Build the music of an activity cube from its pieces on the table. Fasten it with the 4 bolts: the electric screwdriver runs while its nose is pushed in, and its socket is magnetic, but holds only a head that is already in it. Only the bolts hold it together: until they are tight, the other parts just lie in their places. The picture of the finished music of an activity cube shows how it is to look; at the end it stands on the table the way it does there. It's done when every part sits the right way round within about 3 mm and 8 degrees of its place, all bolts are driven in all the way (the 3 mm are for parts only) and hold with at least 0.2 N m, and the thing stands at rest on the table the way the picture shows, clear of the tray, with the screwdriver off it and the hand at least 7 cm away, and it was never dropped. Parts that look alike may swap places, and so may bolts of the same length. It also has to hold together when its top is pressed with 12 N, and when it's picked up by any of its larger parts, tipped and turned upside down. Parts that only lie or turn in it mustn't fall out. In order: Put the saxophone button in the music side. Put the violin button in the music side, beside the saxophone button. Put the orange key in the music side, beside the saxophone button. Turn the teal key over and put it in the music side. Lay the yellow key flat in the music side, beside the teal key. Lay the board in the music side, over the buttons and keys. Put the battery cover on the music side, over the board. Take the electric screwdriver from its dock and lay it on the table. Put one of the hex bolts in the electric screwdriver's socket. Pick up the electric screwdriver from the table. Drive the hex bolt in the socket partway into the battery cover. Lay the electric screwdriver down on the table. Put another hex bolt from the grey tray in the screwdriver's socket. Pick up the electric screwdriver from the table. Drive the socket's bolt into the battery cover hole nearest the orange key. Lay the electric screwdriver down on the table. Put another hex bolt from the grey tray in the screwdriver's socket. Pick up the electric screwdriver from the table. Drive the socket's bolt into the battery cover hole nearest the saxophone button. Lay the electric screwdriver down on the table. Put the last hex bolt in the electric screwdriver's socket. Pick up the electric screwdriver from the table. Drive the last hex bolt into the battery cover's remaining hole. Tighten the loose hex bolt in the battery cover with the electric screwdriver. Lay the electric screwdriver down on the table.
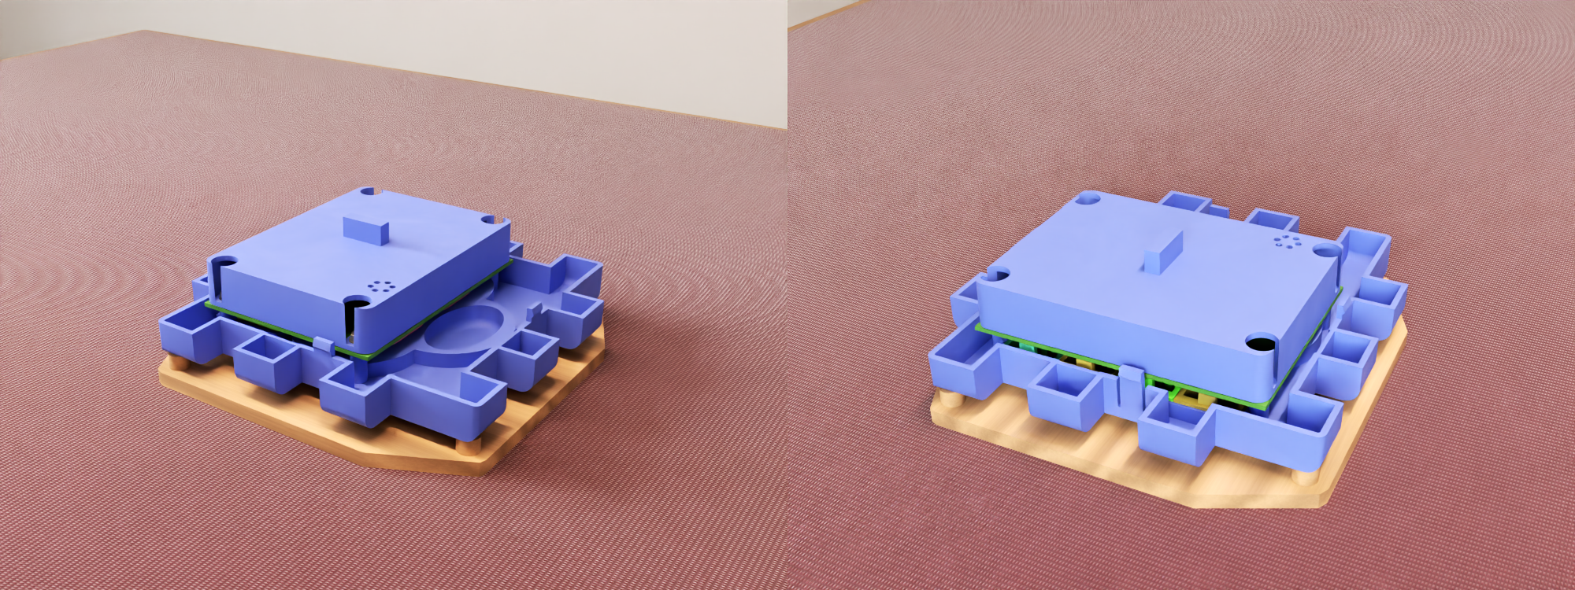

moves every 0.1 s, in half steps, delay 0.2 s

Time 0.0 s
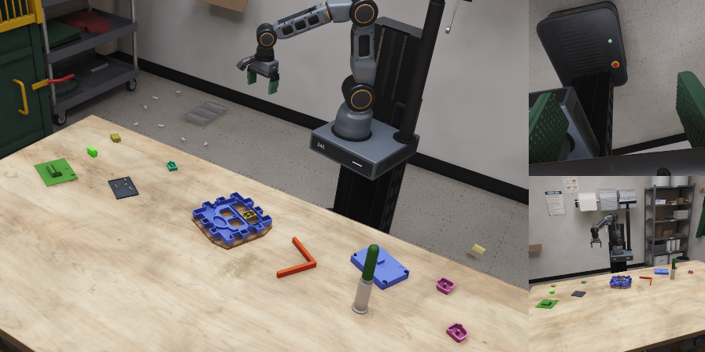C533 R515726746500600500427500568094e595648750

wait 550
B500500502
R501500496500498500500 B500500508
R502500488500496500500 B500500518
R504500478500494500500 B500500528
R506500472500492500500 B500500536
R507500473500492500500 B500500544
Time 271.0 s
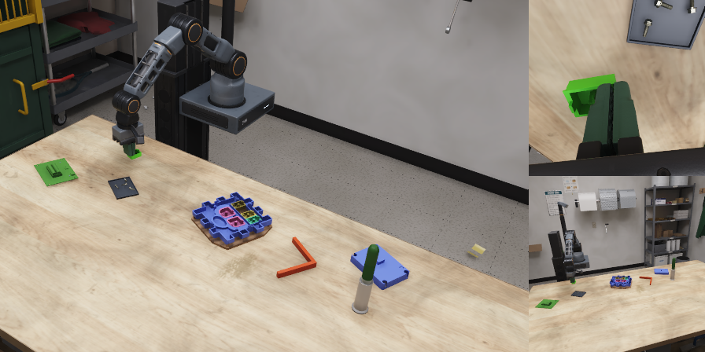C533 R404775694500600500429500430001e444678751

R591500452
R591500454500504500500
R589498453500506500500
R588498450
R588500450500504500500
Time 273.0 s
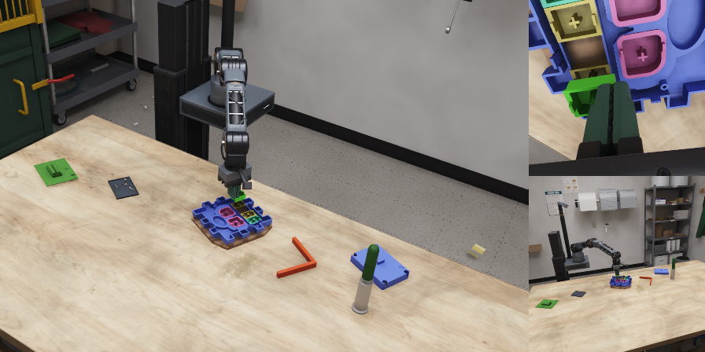C533 R497777644500600500418500443001e489704726

hold
hold
hold
hold
hold
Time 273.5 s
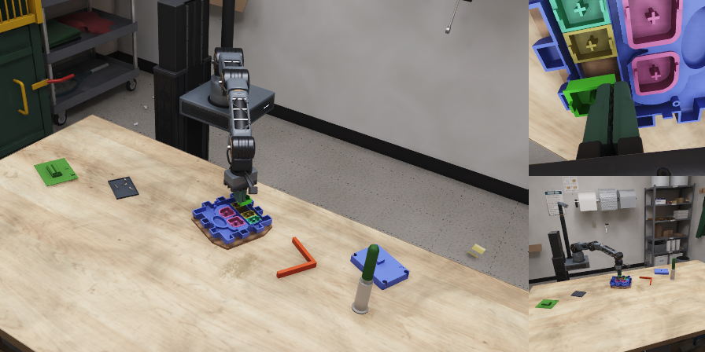C533 R501779642500600501417501444001e491713724

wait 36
R500502500
R500504500
R500508500
R500508500
R500510500
R502510501
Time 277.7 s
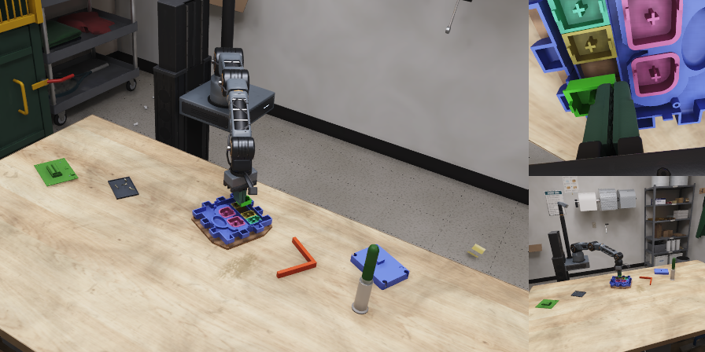C533 R501780642500600501417501444001e491713724

R502512501499500502500
R500512500
R500512500
R500510500
R500510500
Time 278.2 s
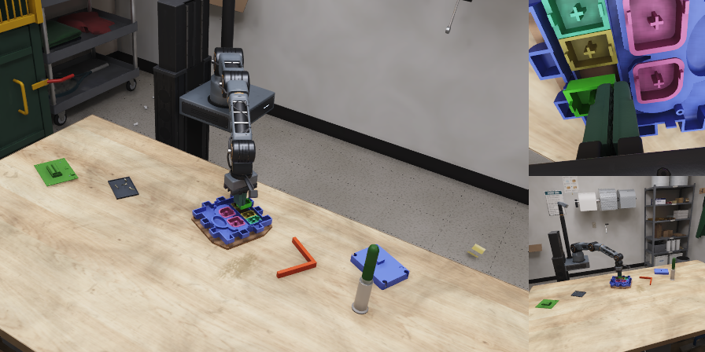C533 R501782642500600500417500444001e491714724

R500508500
R500506500
R500506500
R500506500
hold
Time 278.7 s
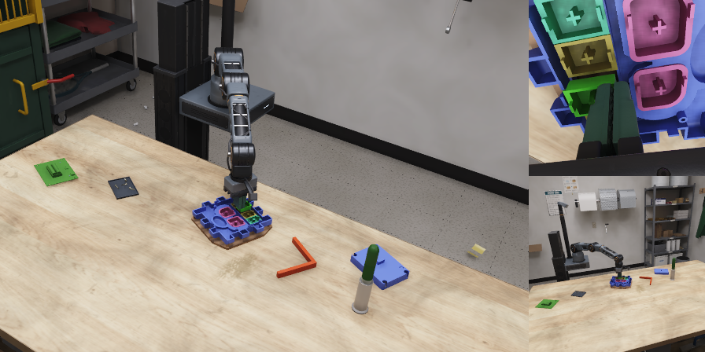C533 R501785642499600500417500444001e491716723

R500504500
R500506500
R500508500
R500506500
R500508500
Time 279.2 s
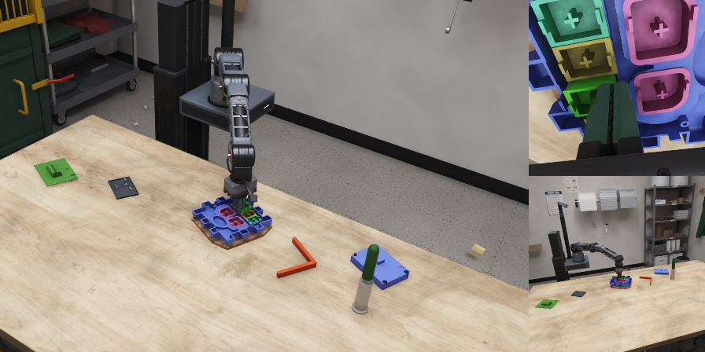C533 R501786642499600501417500444001e491717723

R500508500
R500508500
R500506500
R500506500
hold
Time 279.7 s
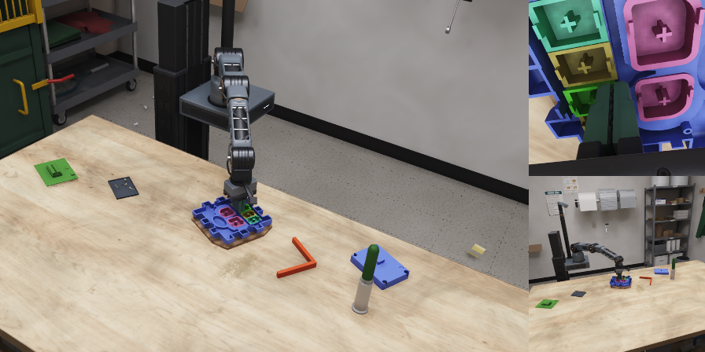C533 R501789642499600500417500444001e491718723

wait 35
R500500500500500500514
R500500500500500500507
hold
hold
hold
hold
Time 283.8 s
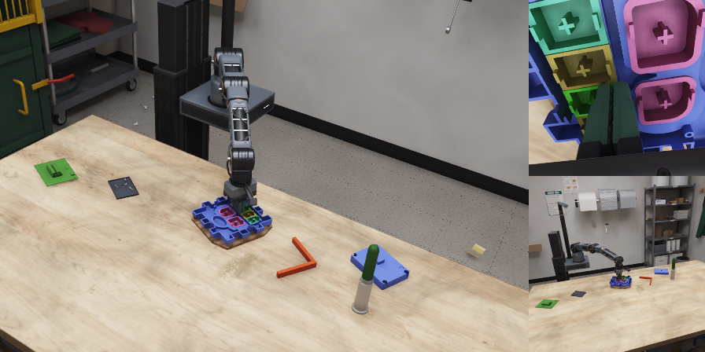C533 R501789642499600500417500444002e491719723

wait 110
R500498500
R500494500
R500488500
R500482500
R494476500498498499500
R482474502497494501500
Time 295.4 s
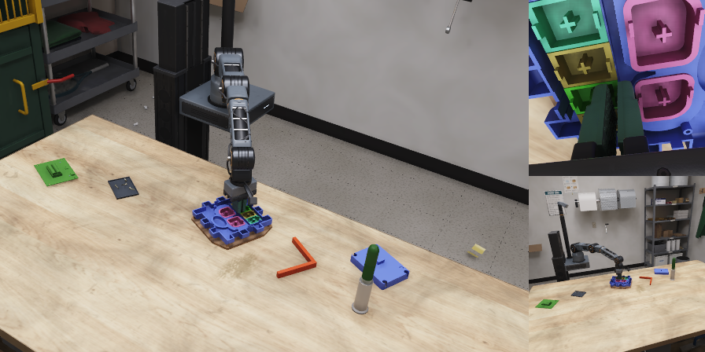C533 R501788642499600500417500444006e491718723

R463478508497488503540
R441484511494480504540
R419488514494472504540
R405492515494468506540
R399494515492466510540
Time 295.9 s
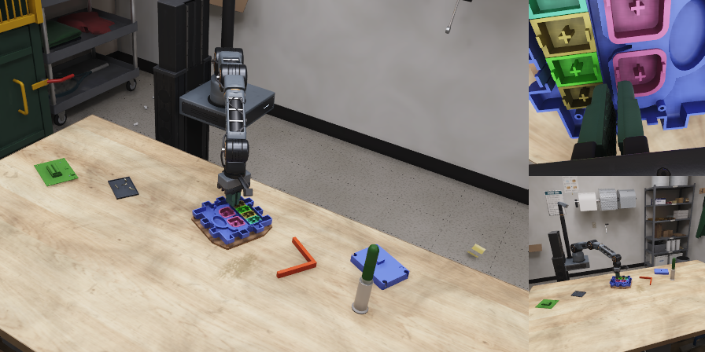C533 R493783643498600497423496436009e488707725

R397494516492464512540
R394496518494464511540
R395496516493464513539
R397496516495464513500
R398494517497464516500
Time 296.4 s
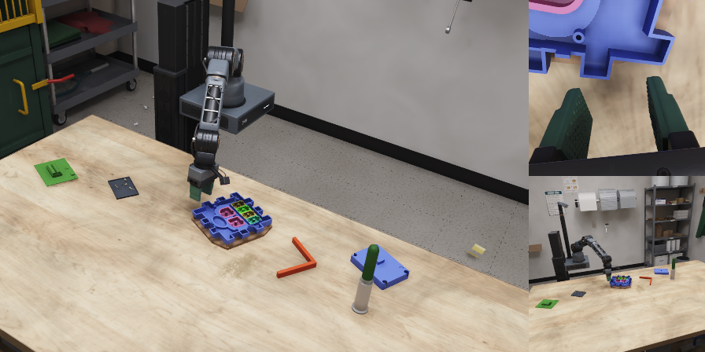C533 R466781647492599489448486416054e476695729

R397496516498464516500
R397494516498464516500
R398492517500464517500
R398492519502464520500
R396494518502466520500
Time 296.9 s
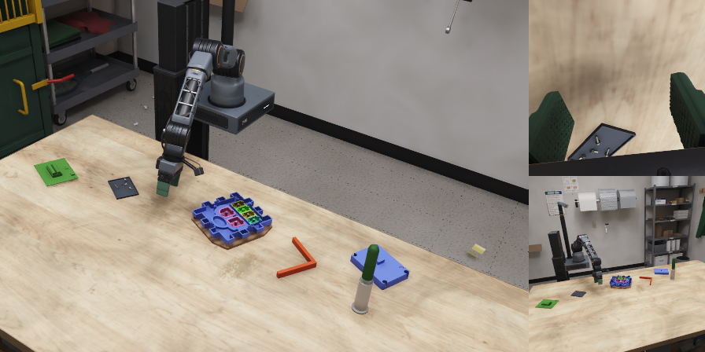C533 R438780651484597481481478404084e465690733

R396494518504466518500
R396496518506466519500
R397496516505464521500
R397496516505464521500
R397494516507466522500
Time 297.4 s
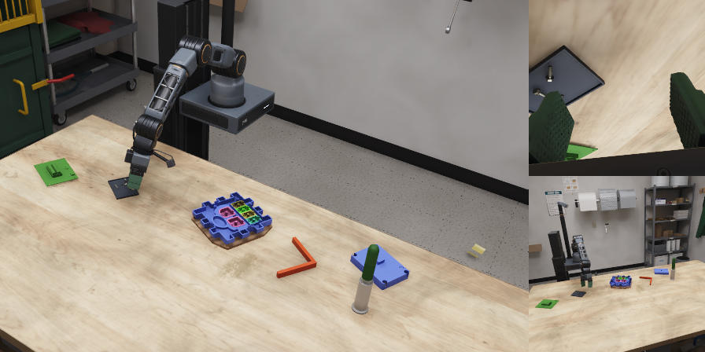C533 R410778656474594477518481403084e453691736

R403496516509468522500
R412496514510470520500
R430496511507476515500
R451496508505484510500
R473496503502492507500
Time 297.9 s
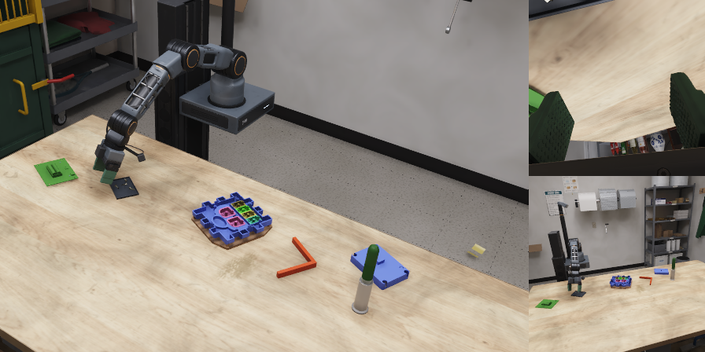C533 R383777660464590474550494413084e443698739

R489500502
hold
hold
hold
hold
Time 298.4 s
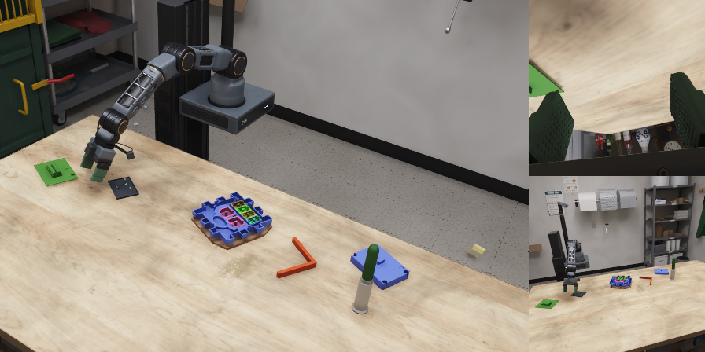C533 R376777662461588473556499417084e440700740

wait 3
B493500500
B481500500
B466500499
B455500498
R497500503 B446500499
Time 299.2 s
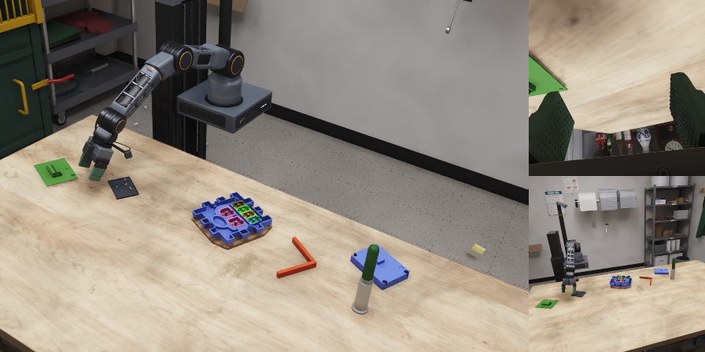C533 R372777664461588473557499418084e437700741

B441500499
B440500499
B444500499
B451500500
R503498497 B462500500
